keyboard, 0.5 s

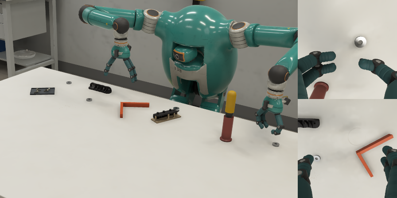R -102 644 1819, 0 100 0, 90 0 -43, 126, tips 0 -75 146, 12 74 147, -12 74 147. L 503 720 1466, 0 100 0, 42 0 -91, 38, tips 0 28 130, 12 -27 130, -12 -27 131. Base. Camera 772, 2 38 92, 100 -5 0

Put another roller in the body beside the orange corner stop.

L> d19 f30 s11 q9
